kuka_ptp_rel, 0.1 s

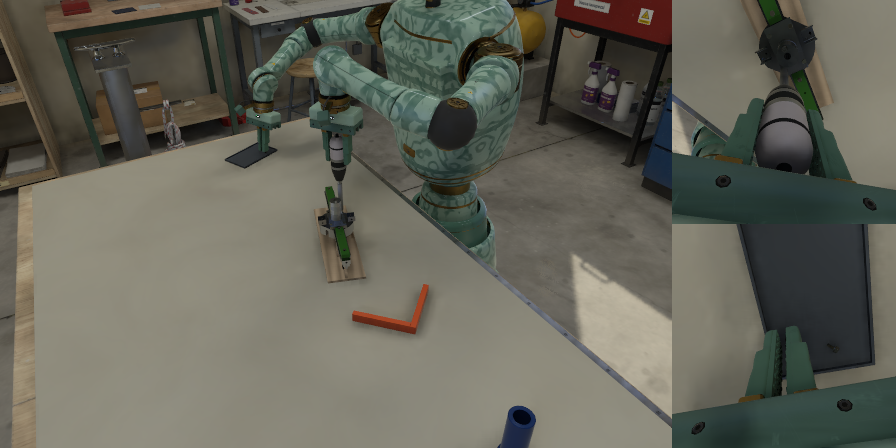R joints 71 71 -80 106 -129 77 -10, 476 -368 27, 16 8 -98, 43 -90 0, 6. L joints 100 40 -78 113 -130 125 64, 455 157 221, -1 0 -100, 57 -82 0, 36. Torso joints 257. Base. Camera 908 1126 779, -34 -75 -57, -90 44 -5

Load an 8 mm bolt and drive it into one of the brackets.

R: GRIP(8.0)
L: GRIP(0.9)
